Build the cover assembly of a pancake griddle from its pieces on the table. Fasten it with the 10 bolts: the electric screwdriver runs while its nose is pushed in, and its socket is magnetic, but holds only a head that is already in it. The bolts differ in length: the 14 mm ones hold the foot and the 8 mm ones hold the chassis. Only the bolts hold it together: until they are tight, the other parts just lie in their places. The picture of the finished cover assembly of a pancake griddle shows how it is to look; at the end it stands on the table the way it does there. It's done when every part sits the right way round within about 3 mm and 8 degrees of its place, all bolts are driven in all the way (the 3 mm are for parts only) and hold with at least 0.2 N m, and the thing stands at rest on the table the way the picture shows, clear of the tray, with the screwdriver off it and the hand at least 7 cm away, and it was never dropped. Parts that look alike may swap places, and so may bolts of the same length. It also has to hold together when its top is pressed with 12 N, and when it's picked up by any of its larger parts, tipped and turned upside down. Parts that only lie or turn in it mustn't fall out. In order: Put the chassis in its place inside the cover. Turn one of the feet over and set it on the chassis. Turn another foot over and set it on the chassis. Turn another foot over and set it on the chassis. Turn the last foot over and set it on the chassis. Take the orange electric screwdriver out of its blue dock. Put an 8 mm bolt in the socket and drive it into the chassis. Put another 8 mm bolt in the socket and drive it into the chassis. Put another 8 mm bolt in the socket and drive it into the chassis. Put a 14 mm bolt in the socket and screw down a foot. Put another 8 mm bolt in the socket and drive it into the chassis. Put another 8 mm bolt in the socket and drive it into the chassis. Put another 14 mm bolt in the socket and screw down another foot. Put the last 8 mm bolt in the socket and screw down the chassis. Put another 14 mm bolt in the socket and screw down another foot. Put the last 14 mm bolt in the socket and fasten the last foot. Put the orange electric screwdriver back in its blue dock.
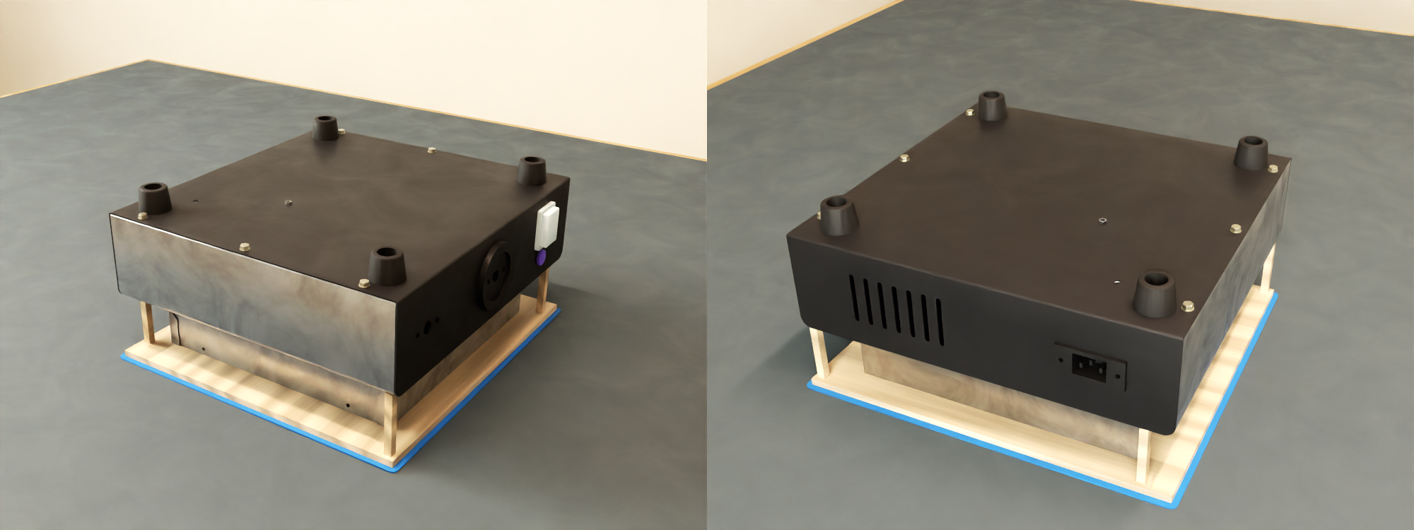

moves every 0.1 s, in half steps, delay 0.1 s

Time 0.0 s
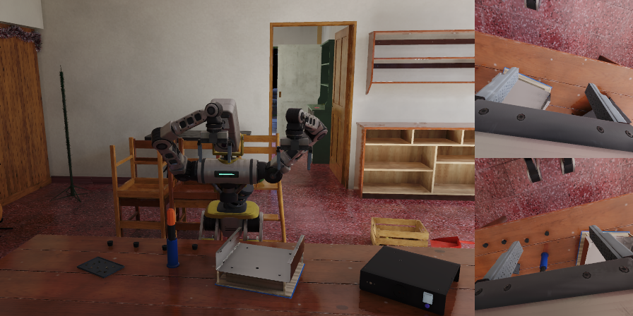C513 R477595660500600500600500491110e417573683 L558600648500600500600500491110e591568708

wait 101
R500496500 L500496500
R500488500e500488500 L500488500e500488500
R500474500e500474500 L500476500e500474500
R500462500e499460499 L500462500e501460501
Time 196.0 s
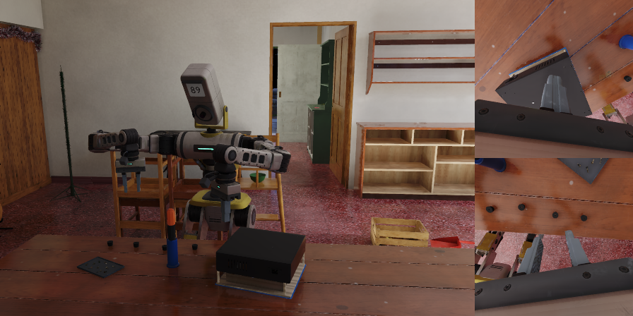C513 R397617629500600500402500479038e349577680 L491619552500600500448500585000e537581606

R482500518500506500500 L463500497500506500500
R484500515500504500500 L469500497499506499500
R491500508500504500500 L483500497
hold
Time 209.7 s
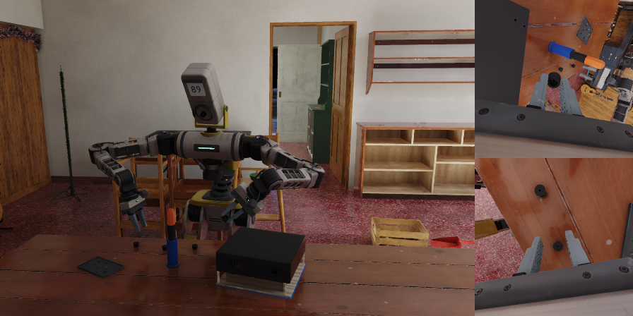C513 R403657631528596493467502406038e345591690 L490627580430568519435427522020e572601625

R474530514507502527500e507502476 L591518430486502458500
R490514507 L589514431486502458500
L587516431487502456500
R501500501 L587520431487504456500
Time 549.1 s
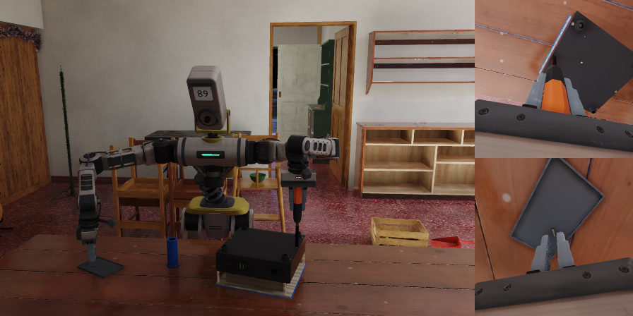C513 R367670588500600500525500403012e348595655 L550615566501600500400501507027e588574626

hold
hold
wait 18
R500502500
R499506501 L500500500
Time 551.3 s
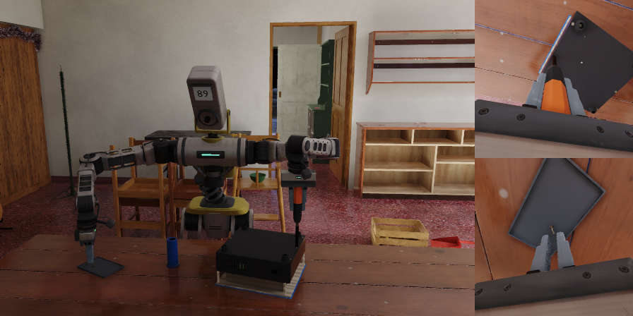C513 R366671588500600500525500403012e348595655 L550615566501600500400501507027e588574626

R499512501
R497516500 L501500499
R499516499499498501500 L500500497
R500516500
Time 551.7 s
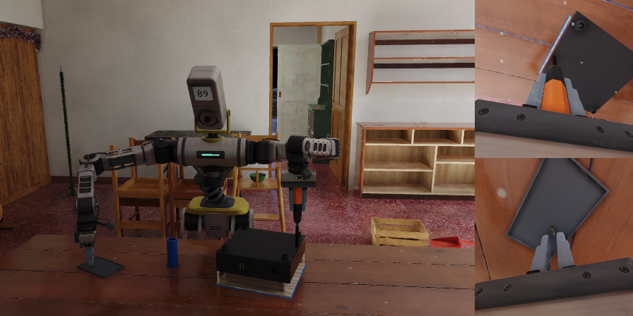C513 R365673588500600500525500403012e349596655 L551615566501600500400501507027e588575626

R501516501 L500500500
R500514503 L503500503
R500510503 L501502504
R499506501 L500500506
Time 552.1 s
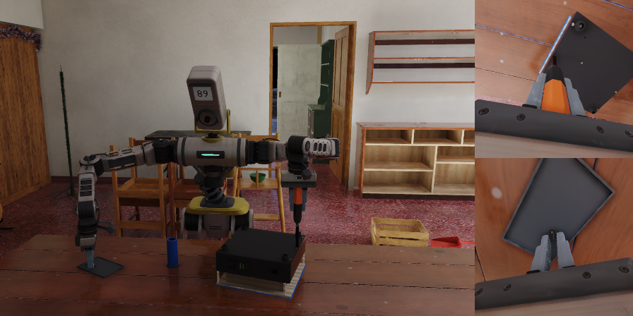C513 R365677588500600499526499404012e349597654 L551615566501600500400501507027e588575626

R500502500500500500488 L499500504
R500502500 L497500500
L494500497
L496502496
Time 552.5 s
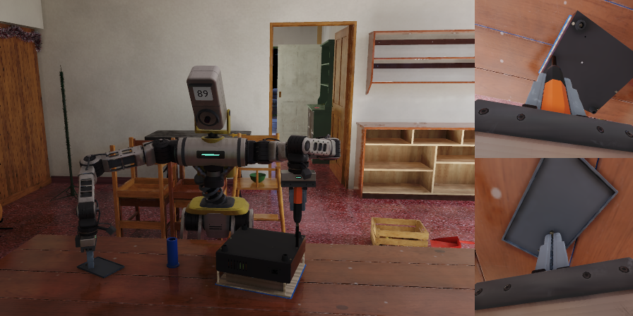C513 R365677588500600499526499403002e349597654 L551615566501600500400501507027e588575626

L499502496
L503500494
L504500496
L503500500
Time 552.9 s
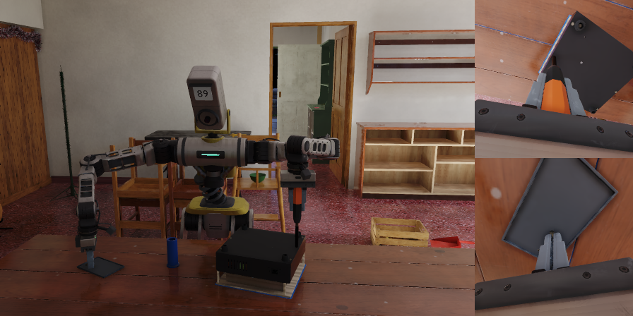C513 R365677588500600499526499404002e349597654 L550615565501600500400501507027e587574625

L503500503
hold
L501500501
L500502500
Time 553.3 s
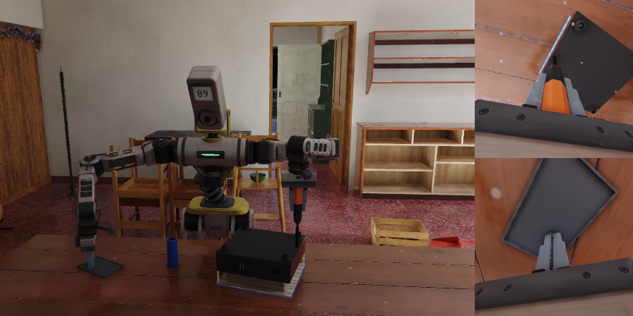C513 R365677588500600499526499404002e349597654 L551615566500600500400500507027e588575626

L500504500
L500508500
L501510499
L501510499
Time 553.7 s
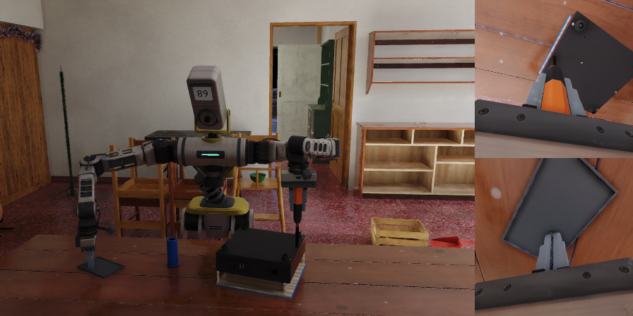C513 R365677588500600499526499404002e349597654 L551615566501600500400501507027e588575626

hold
L500508500
hold
hold
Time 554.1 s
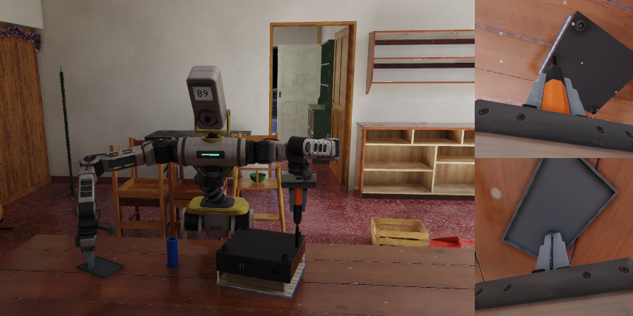C513 R365677588500600499526499404002e349597654 L551616566501600500400501507027e588575626

hold
hold
hold
hold
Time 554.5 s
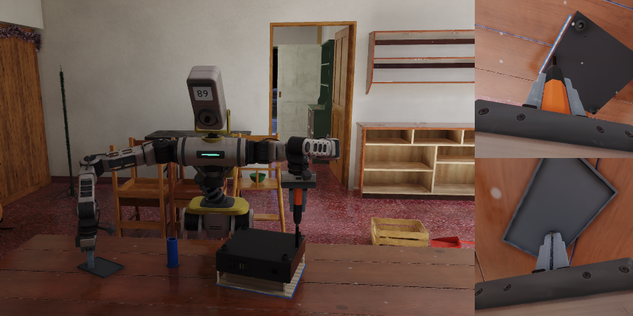C513 R365677588500600499526499404002e349597654 L551616566501600500400501507027e588575626

hold
hold
hold
hold
